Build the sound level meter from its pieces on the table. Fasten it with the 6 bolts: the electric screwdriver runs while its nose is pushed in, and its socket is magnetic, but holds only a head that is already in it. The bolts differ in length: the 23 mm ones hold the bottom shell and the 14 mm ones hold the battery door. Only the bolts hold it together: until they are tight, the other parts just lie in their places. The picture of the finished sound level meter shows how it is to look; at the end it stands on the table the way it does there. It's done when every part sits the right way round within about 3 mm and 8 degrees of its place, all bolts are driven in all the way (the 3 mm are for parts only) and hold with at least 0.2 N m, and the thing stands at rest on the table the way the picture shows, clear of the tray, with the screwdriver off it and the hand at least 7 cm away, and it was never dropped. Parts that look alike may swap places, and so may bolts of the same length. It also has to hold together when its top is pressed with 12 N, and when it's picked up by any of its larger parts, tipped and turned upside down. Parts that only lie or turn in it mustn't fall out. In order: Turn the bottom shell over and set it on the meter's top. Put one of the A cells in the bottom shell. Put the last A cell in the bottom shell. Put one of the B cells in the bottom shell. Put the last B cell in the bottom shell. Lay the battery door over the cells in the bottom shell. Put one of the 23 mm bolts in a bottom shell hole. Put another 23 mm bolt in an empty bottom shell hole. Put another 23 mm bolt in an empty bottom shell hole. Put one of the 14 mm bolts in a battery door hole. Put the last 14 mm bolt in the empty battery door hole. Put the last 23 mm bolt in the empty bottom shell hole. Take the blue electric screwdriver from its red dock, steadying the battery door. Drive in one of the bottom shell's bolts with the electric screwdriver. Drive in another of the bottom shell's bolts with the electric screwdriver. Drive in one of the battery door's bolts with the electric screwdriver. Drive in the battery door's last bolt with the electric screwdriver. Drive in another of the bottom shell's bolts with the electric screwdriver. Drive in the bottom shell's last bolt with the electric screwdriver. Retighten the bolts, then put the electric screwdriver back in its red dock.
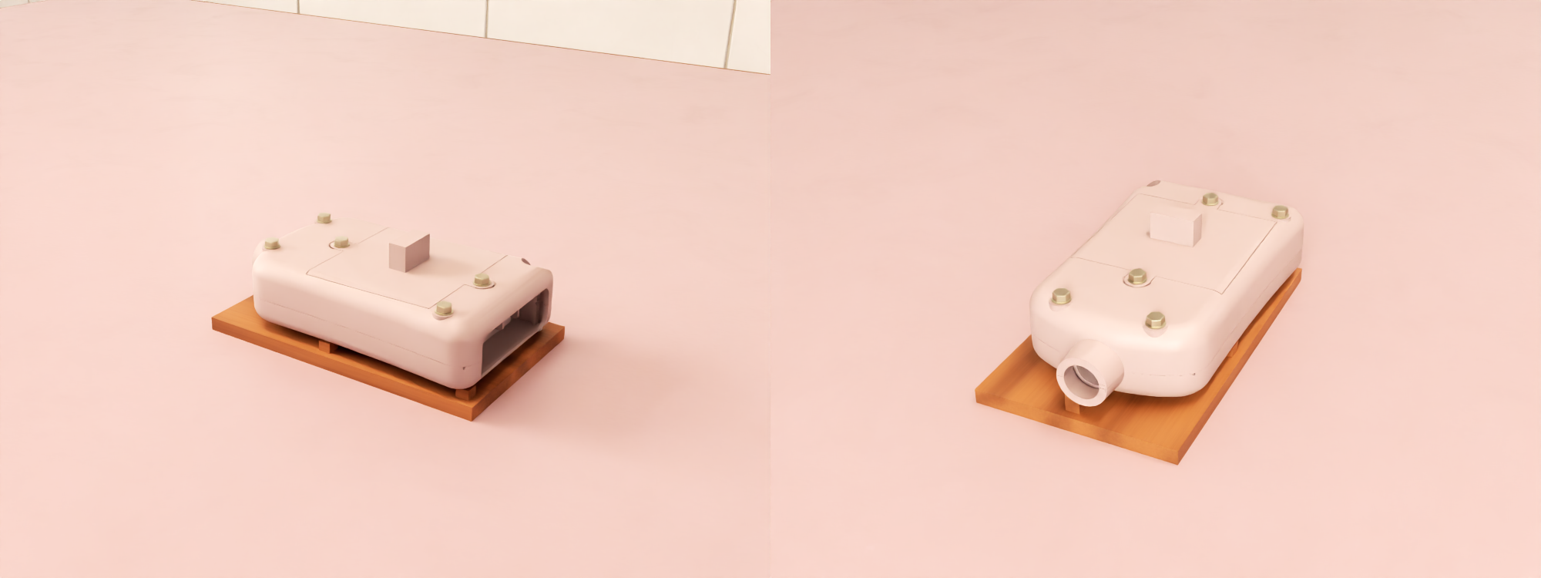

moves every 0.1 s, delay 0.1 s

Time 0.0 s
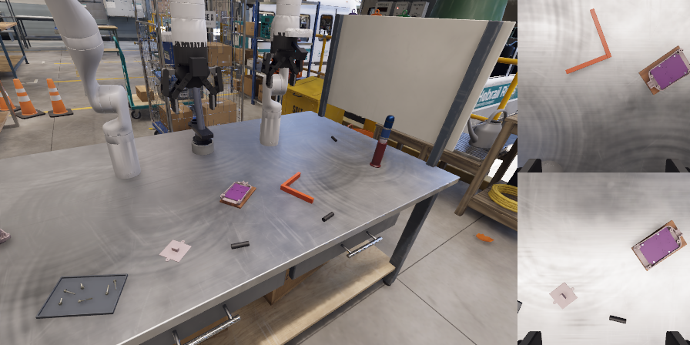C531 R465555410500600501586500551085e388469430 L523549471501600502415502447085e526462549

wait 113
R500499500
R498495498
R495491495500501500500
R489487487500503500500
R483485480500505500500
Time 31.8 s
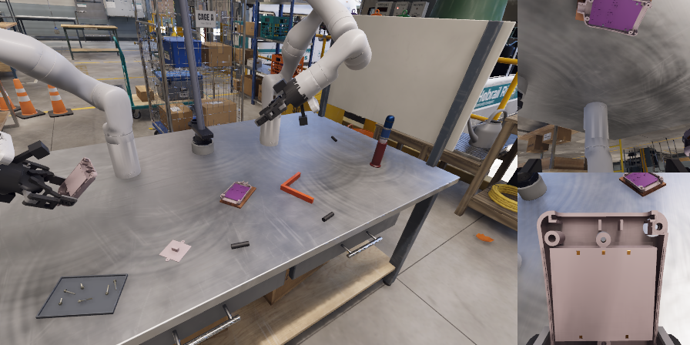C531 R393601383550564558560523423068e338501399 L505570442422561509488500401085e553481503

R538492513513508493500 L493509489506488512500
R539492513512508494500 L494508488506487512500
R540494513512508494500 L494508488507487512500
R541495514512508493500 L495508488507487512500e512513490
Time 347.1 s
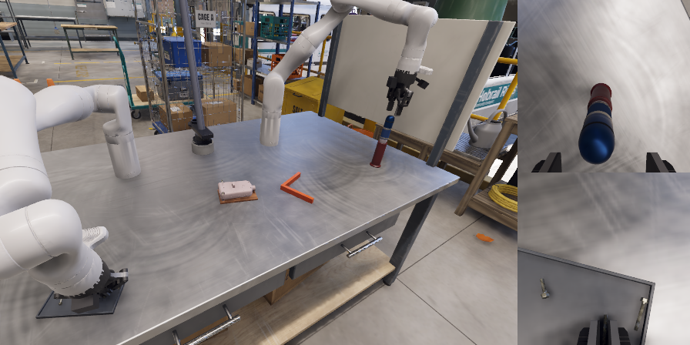C531 R424635339485590541594500533005e385543366 L642575505499600502503502400062e585482557

R501502501
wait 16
R500500500
R499497500
R499496500500503500500
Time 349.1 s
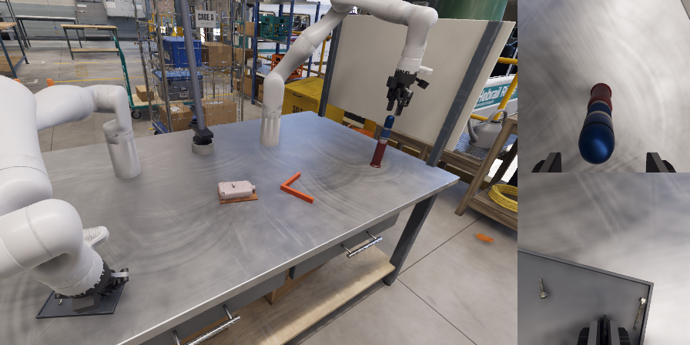C531 R424635339485590541594500533005e386543366 L642575505499600502503502400062e584482557

R500496500500506500500
R500498500500509500500
R500498500500512500500
R500498499500515499500
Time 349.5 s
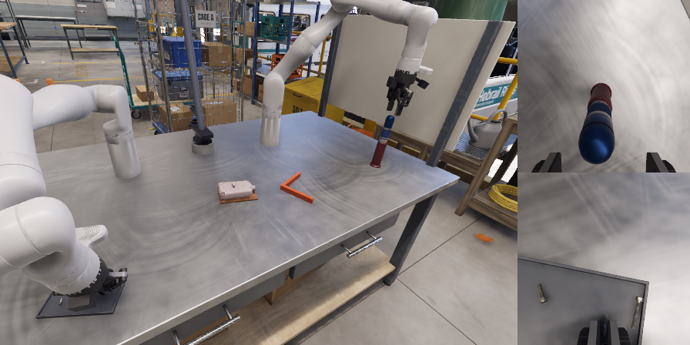C531 R424634339488590542597500526005e384543366 L642575505499600502503502400062e585482557

R501498499500517499500
R500499500500518500500
R500499499500518500500e481500500
R500500499500518499500
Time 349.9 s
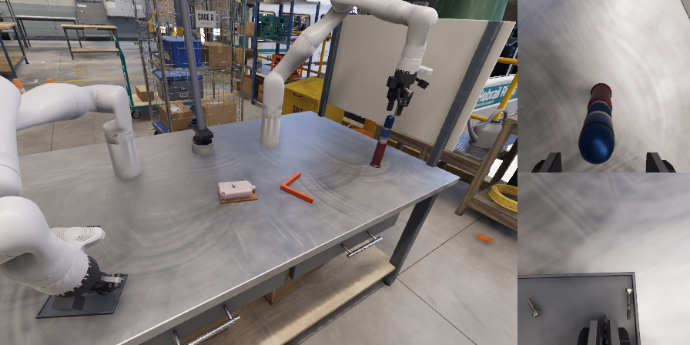C531 R424633338500590543600501498005e376541367 L642575505499600502503502400062e585482557

R500500499501518499500
R501499500501518500500
R500499499500518500500
R500500500499517499500
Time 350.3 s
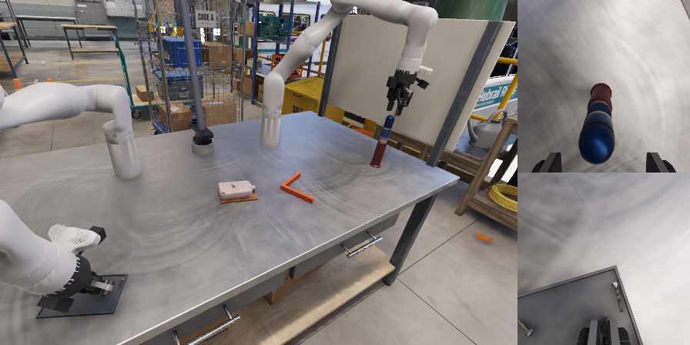C531 R424633338511590543597501475005e371541368 L642575505499600502503502400062e585482557

R501500500500517499500
R501499499500518500500
R500501500500518500500
R500500499499518499500
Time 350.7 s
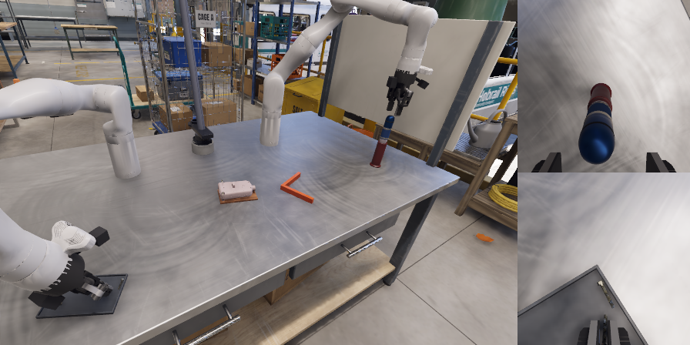C531 R424633338522590537585501448005e361536371 L642575505499600502503502400062e585482557

R500500499500517499500
R499500499500516500500
R500502500500513500500
R500501499499510500500
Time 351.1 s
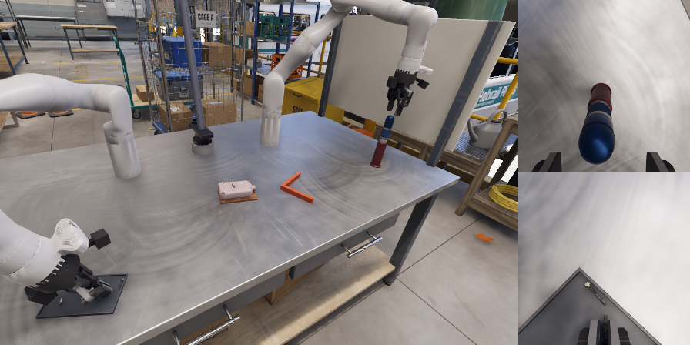C531 R424633338530590532572501430005e355533373 L642575505499600502503502400062e585482557

R500502500500506499500
R500504500500503499500
R500505500
R501504501
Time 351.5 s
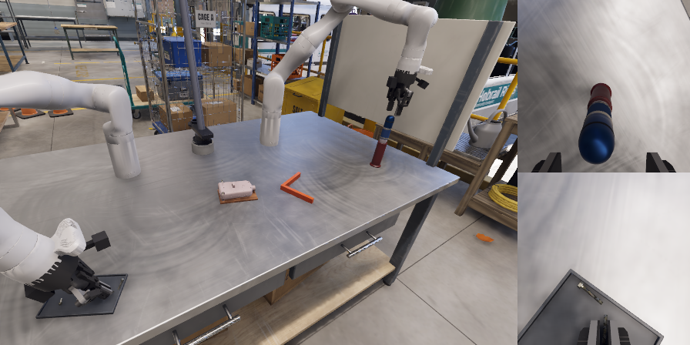C531 R424634337534590528564500423005e352532374 L642575505499600502503502400062e585482557

hold
hold
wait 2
R501501500500500500514
R501501500500500500506
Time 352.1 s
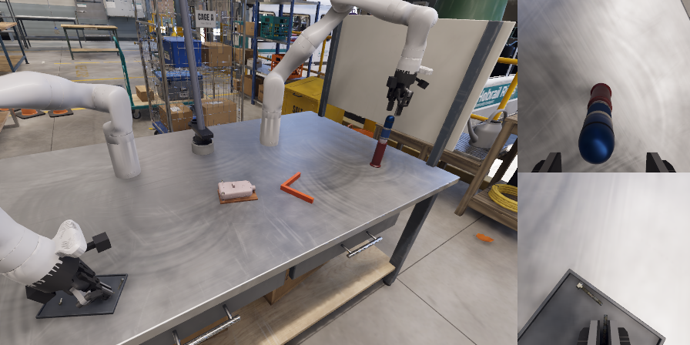C531 R424635337534590528564500423005e352532374 L642575505499600502503502400062e584482557

hold
hold
hold
R499499500
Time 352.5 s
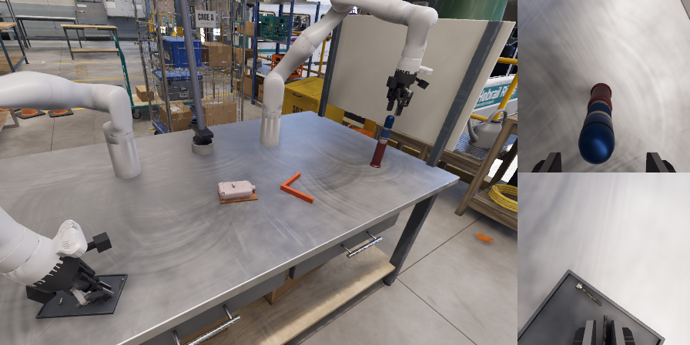C531 R424635337534590528564500423012e353532374 L642575505499600502503502400062e584482557

R499497500
R499494500
R500493499
R500495499
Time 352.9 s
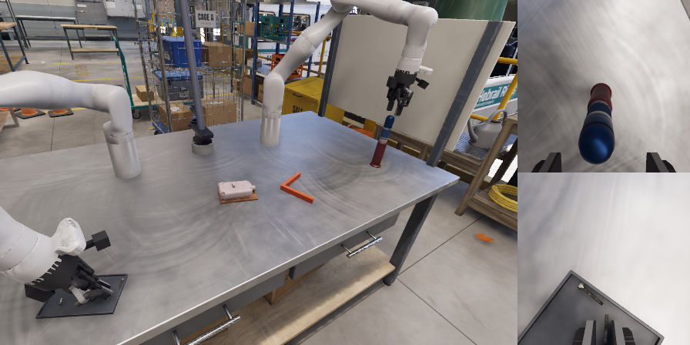C531 R424633338534590528564500423012e352531374 L642575505499600502503502400062e585482557

hold
hold
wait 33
R500499500
R500495500501501499500
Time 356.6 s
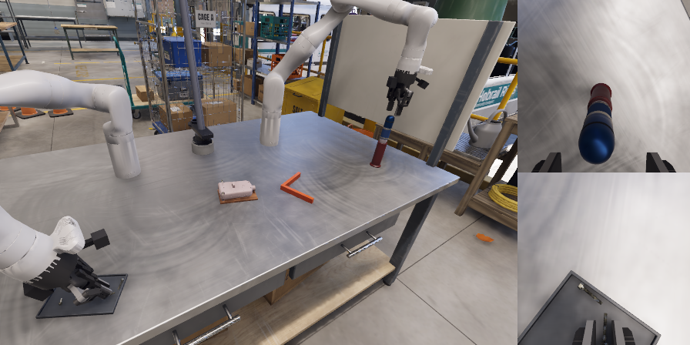C531 R424632337534590528564500423012e352531375 L642575505499600502503502400062e584482557

R499491499502501498500
R496489497504502495500
R495490495507502492500
R492493494509503490500
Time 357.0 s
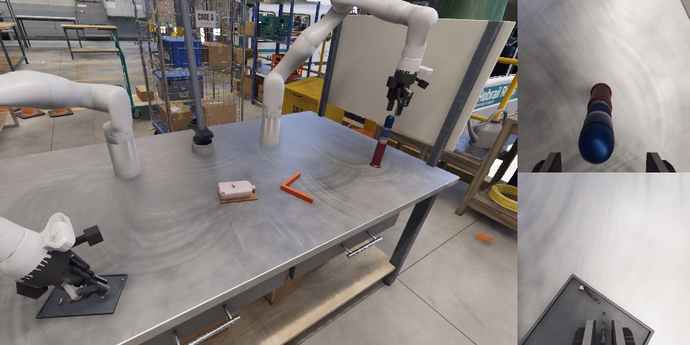C531 R422628336541586532562500421012e349534375 L642575505499600502503502400062e585482557

R494495495511503488500
R494499495510503489500
R495503496508503490500
R497504497505502493500
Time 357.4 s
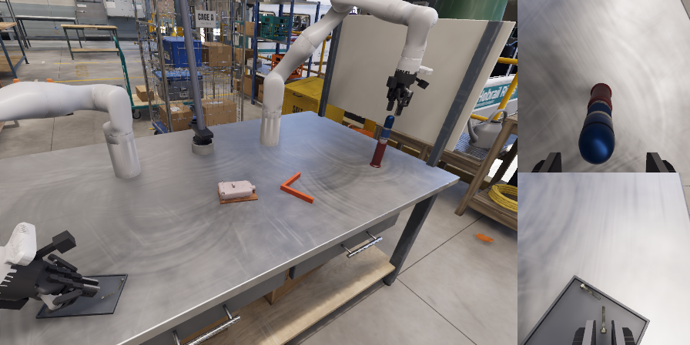C531 R420627334555573540558500419012e345546373 L642575505499600502503502400062e584482557

R497505498503501496500
R500503500502500498500
hold
R500500500
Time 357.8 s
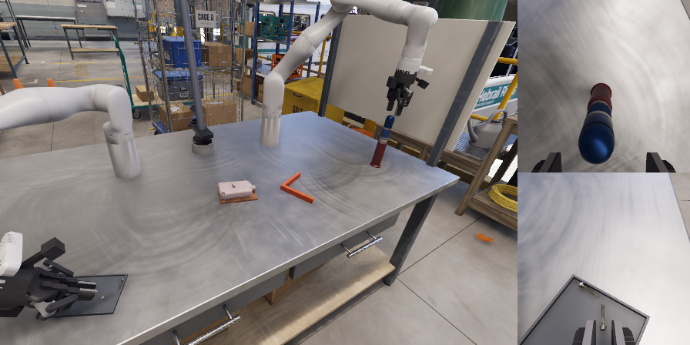C531 R419628334558570542558501418012e345550372 L642575505499600502503502400062e584482557

hold
hold
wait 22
R502502502
R505505504
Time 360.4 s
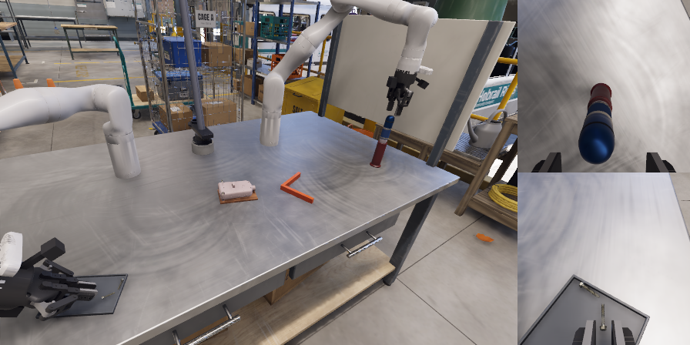C531 R420629334558570542558501418012e345550372 L642575505499600502503502400062e584482557

R506509506500499500500
R505512506e499508499
R504511504
R502508502
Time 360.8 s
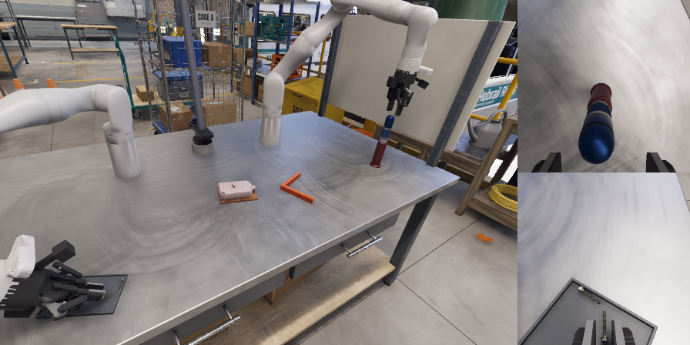C531 R422633336558570542559501419012e344552372 L642575505499600502503502400062e584482557

R501505501
R501505501
R501503501
hold
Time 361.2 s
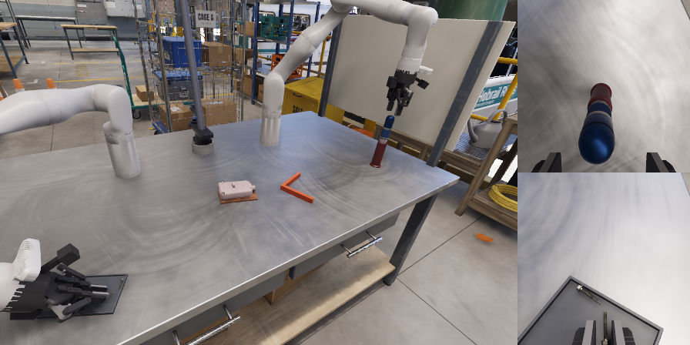C531 R422635337558570542558501419012e344553372 L642575505499600502503502400062e584482557

R500501500500500500494
R500501500500500500494
R500501500500500500494
hold
hold
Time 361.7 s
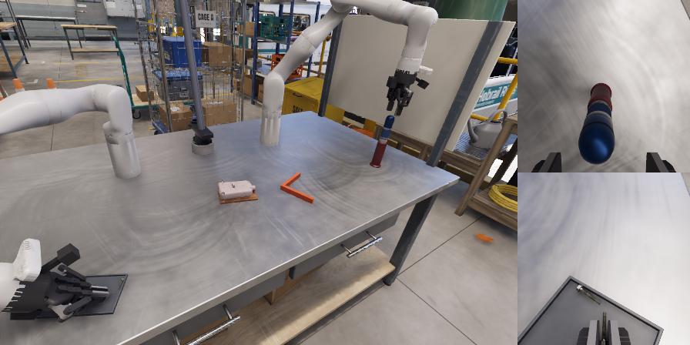C531 R422635337558570542558501419006e344553372 L642575505499600502503502400062e584482557

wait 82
R501499500
R501495501
R503487503499500501500
R506477506498502502500
R510472512497504504500
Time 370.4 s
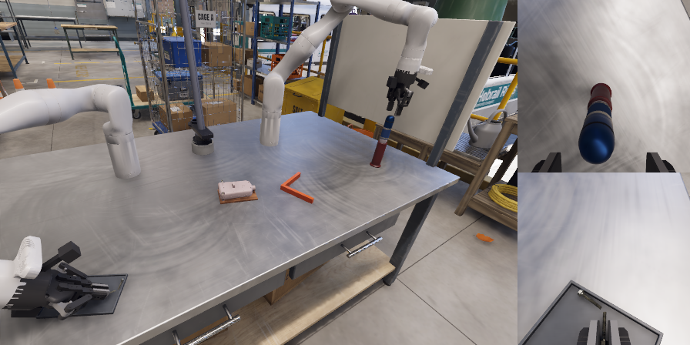C531 R423633337557570542558501419006e344551372 L642575505499600502503502400062e584482557

R515474520496506506500
R519477527495507508500
R522480532494508509500
R524481535494510510500
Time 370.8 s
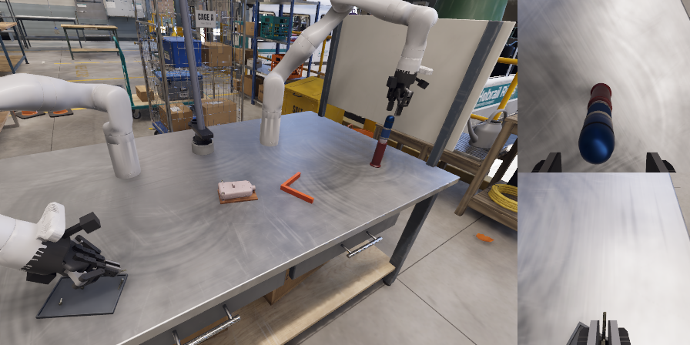C531 R430621347553578532551501414006e342526380 L642575505499600502503502400062e585482557

R526484538494511511500
R527487539494510512500
R525490539495510512500
R524492538495510512500
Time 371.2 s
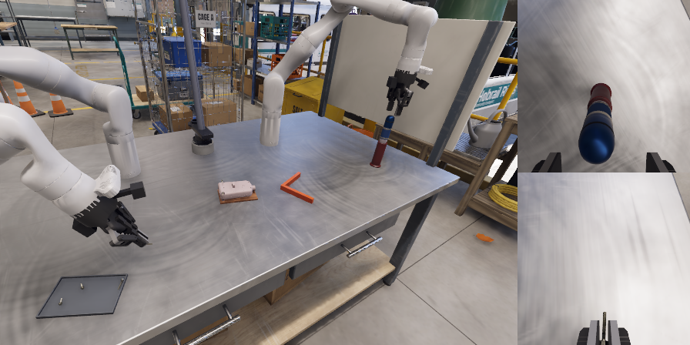C531 R442615363542589518537502407006e356501391 L642575505499600502503502400062e584482557

R524493536496510511500e556452533
R525493535496509511500
R523494532497509511500
R523496531497508510500
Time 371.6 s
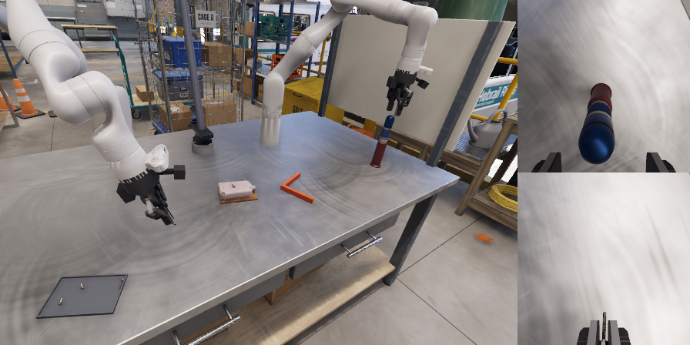C531 R452612378529595508522502403006e380484404 L642575505499600502503502400062e584482557

R522497529498508510500
R522498530498508511500
R522498531498508512500
R523499533499508511500
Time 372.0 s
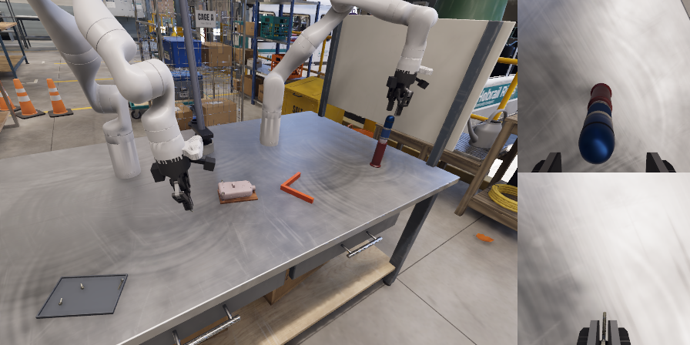C531 R461611391514599504510502400006e400480413 L642575505499600502503502400062e584482557

R523499535499509511500
R524500537499509512500
R527500540500509513500
R529502540501510514500e554515518
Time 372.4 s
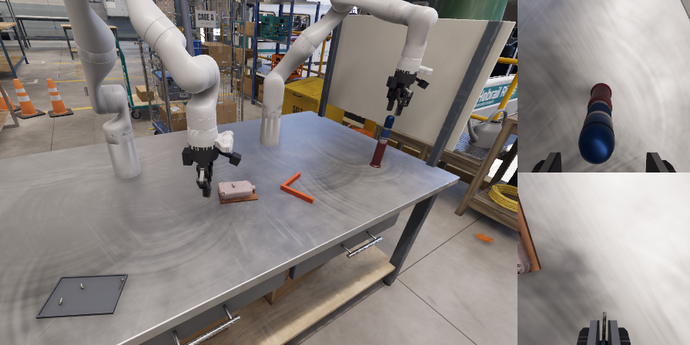C531 R470610404500600502498502400006e414480419 L642575505499600502503502400062e584482557

R531504542501511514500
R531506542501511514500
R530507541502511514500
R530508541503511514500
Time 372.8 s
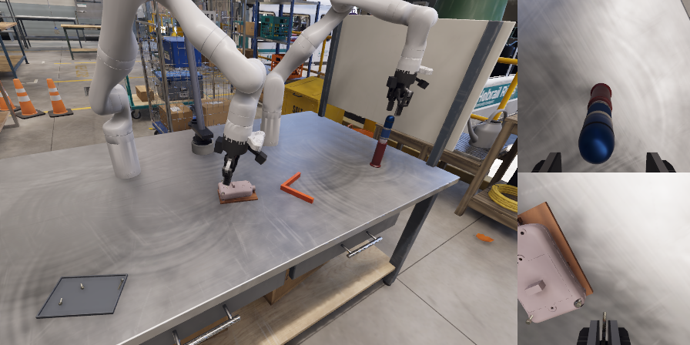C531 R485611424478597507479502402006e443492427 L642575505499600502503502400062e584482557

R527509540504510513500
R524511537504509512500
R520513530504508509500
R515514523503506507500
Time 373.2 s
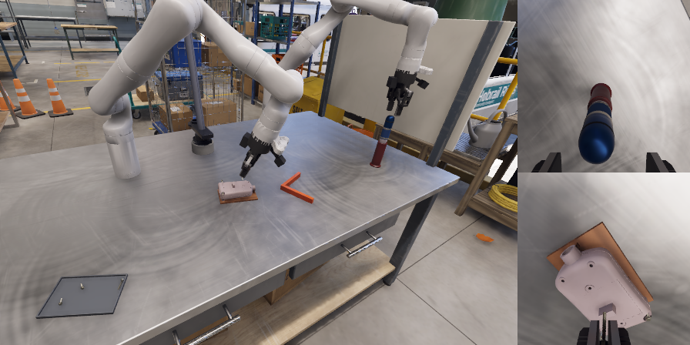C531 R497614440463591516464502407006e461508432 L642575505499600502503502400062e584482557

R509513513502504504500
R505512507
R503508503
R501503501501500500500
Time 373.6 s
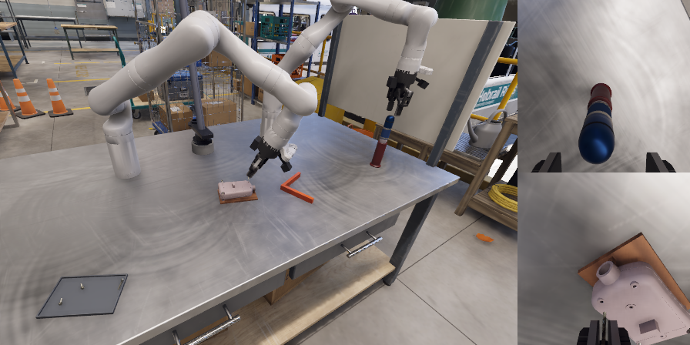C531 R500619445459589520460502408006e466514433 L642575505499600502503502400062e584482557

R500501500
hold
hold
hold
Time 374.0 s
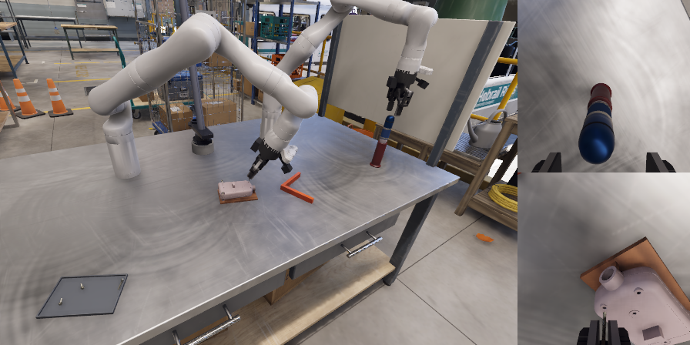C531 R500620445459589520460503408006e466514432 L642575505499600502503502400062e584482557

hold
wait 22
R499502501
R499504501
R499504501
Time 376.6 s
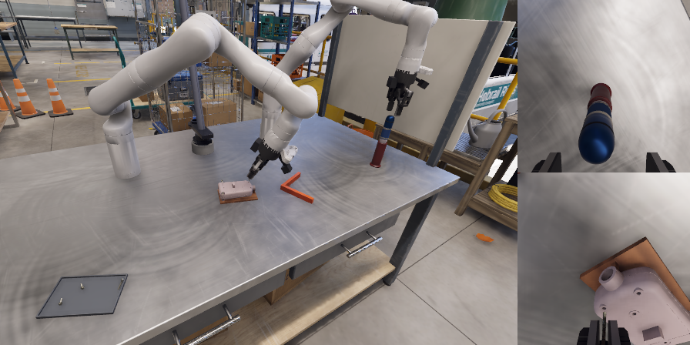C531 R500620446459589521460503408006e466514432 L642575505499600502503502400062e584482557

R500503500
R500502500
R500502500
hold
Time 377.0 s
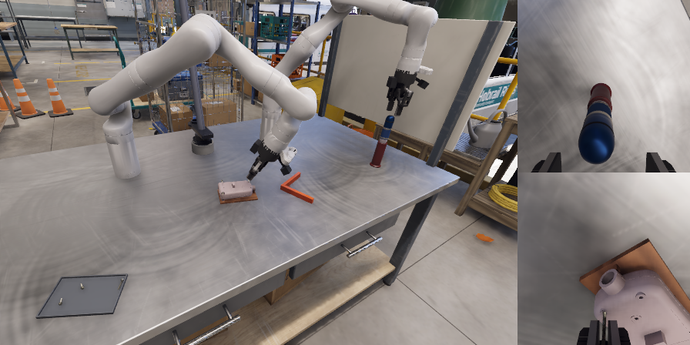C531 R500622446459589521460503408006e466515432 L642575505499600502503502400062e584482557

hold
R499501501
hold
R498501501
R499501501500500501500
R500502501502500504500
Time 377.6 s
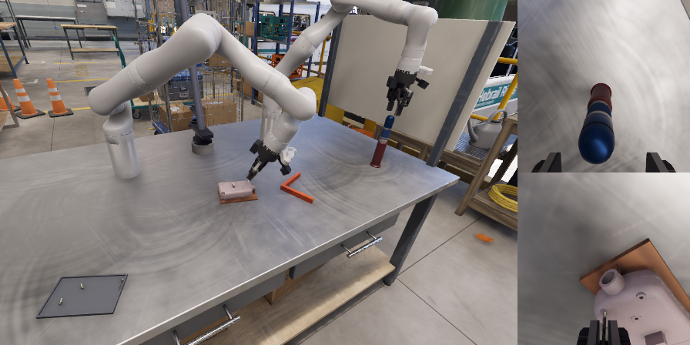C531 R500622446459589520460502408006e466515432 L642575505499600502503502400062e584482557

R501501500503500506500
R502502499503500508500
R503501499504500509500
R502502499504500510500
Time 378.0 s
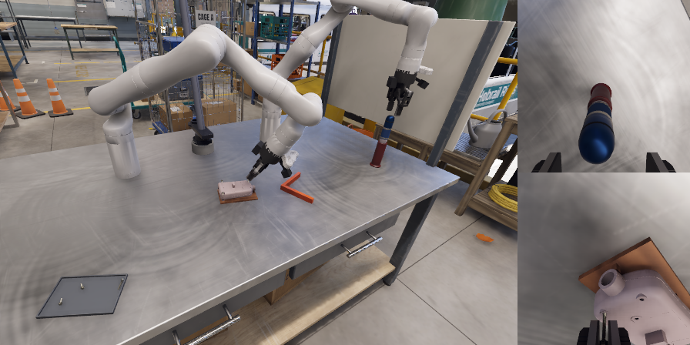C531 R500622446451584524460502409006e472526432 L642575505499600502503502400062e584482557

R502502499503500509500
R501502500502500505500
hold
hold
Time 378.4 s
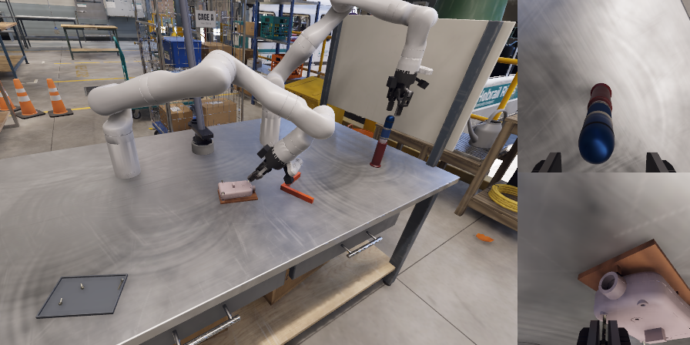C531 R501623445443577527459502409006e475535432 L642575505499600502503502400062e584482557

hold
hold
R500500500500500500506
hold
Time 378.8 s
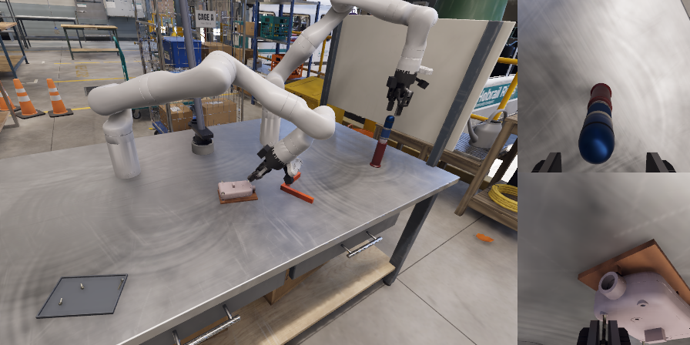C531 R501623445443577528459503409006e475535432 L642575505499600502503502400062e584482557

hold
hold
hold
hold
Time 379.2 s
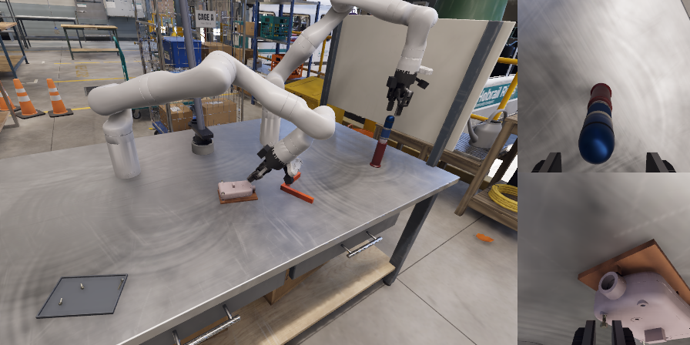C531 R501623445443577528459503409012e475535432 L642575505499600502503502400062e584482557

R500498500
R500495500
R500491500
R500490500
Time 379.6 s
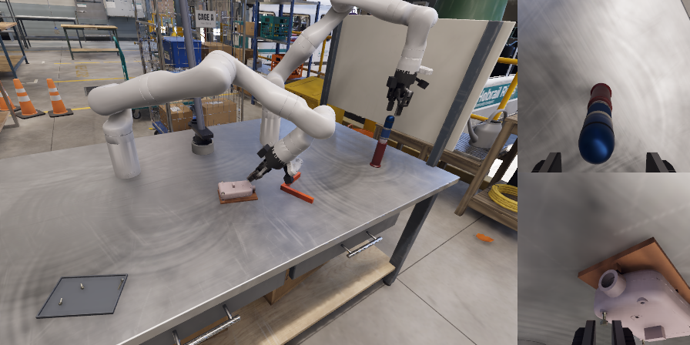C531 R501621445443577528459503409012e475534432 L642575505499600502503502400062e584482557

R500491500
hold
hold
hold
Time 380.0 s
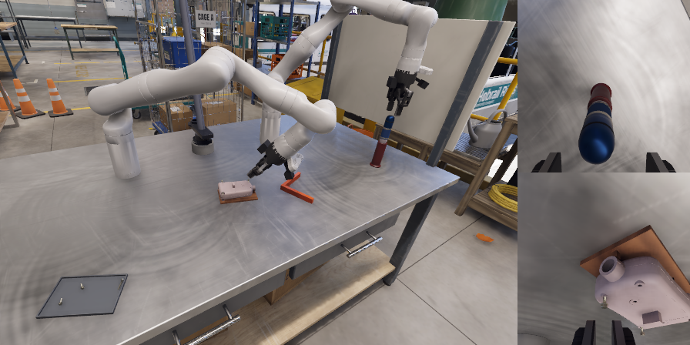C531 R501618445443578528459503409012e475533432 L642575505499600502503502400062e584482557

hold
hold
hold
hold
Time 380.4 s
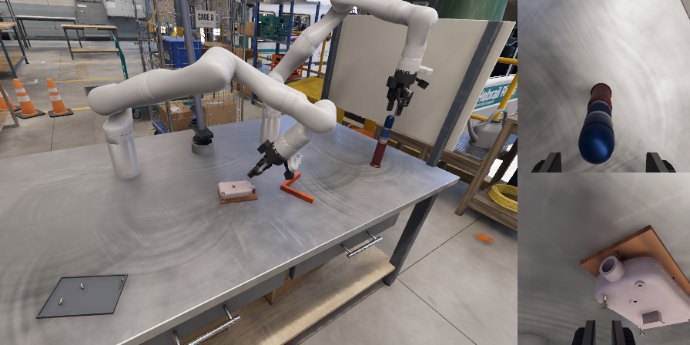C531 R501618445443577528459503409012e475533432 L642575505499600502503502400062e584482557

hold
hold
hold
hold
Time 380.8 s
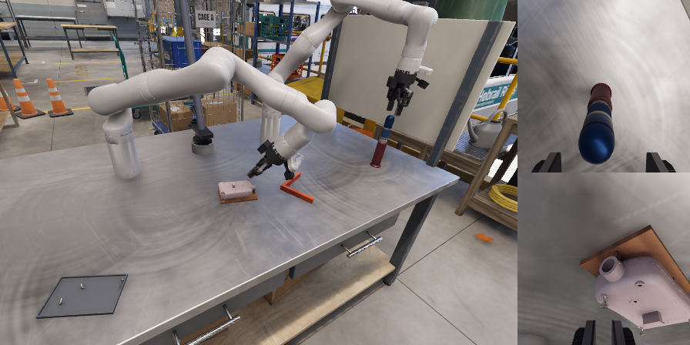C531 R501619445443577528459503409012e475533432 L642575505499600502503502400062e584482557

hold
hold
hold
hold
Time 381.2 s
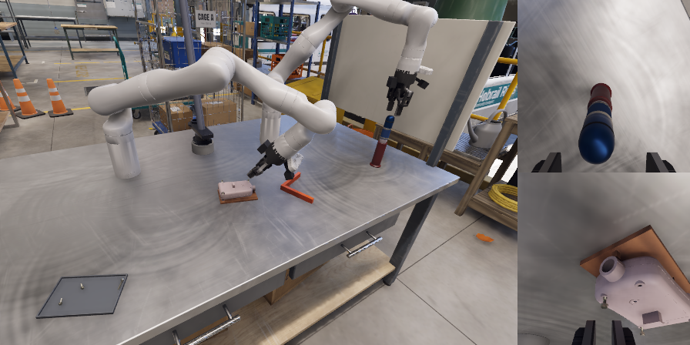C531 R501619445443577528459503409012e475533432 L642575505499600502503502400062e584482557

hold
hold
hold
hold
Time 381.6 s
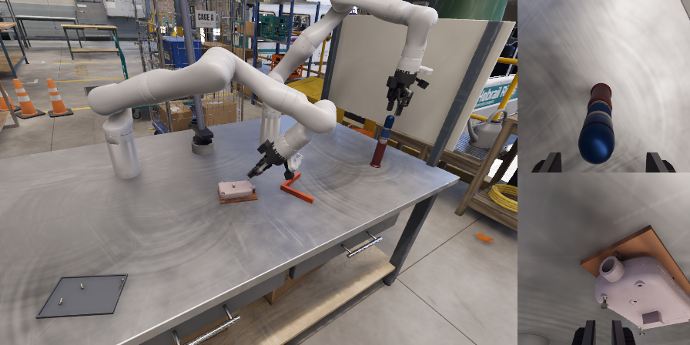C531 R501619445443577528459503409012e475533432 L642575505499600502503502400062e584482557

hold
hold
hold
hold
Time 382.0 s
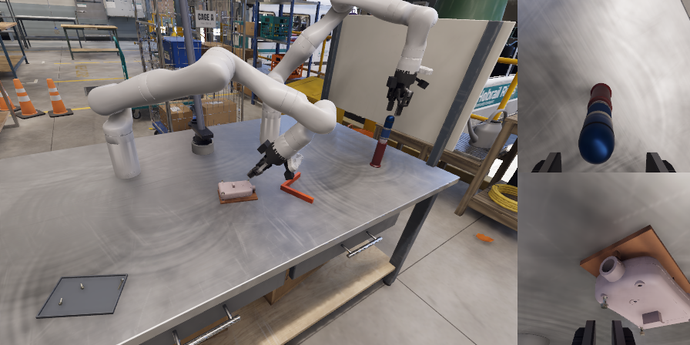C531 R501619445443577528459503409012e475533432 L642575505499600502503502400062e584482557

hold
hold
hold
hold
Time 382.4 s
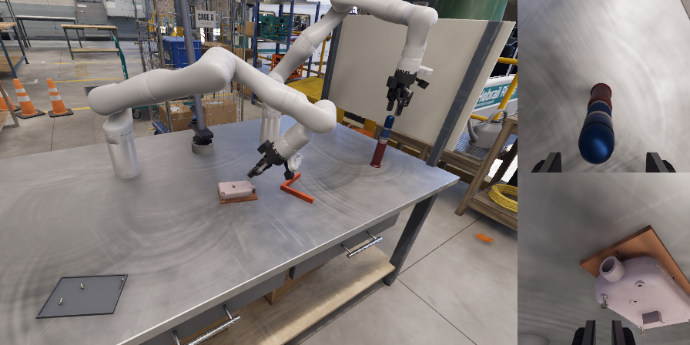C531 R501618445443577528459503409012e475533432 L642575505499600502503502400062e584482557

hold
hold
hold
hold
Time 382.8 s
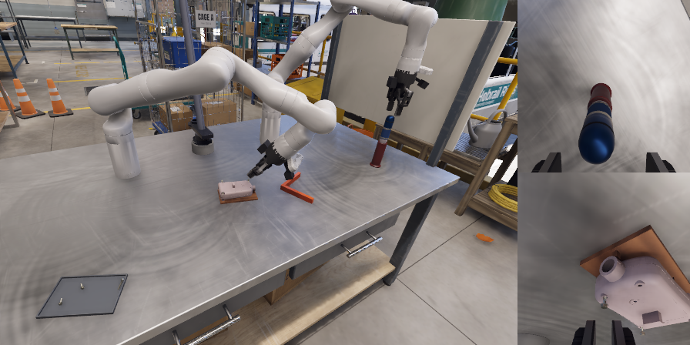C531 R501619445443577528459503409012e475533432 L642575505499600502503502400062e584482557

hold
hold
hold
hold
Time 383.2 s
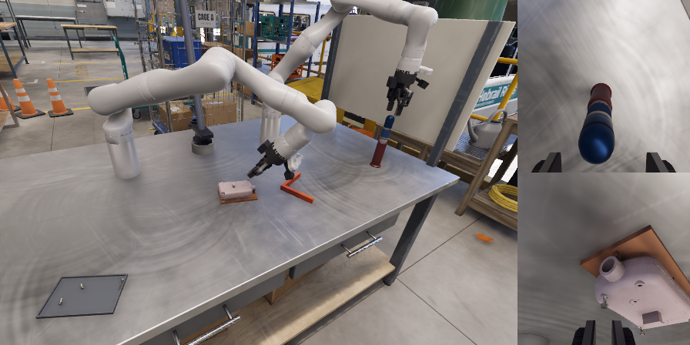C531 R501619445443577528459503409012e475533432 L642575505499600502503502400062e584482557

hold
hold
hold
hold
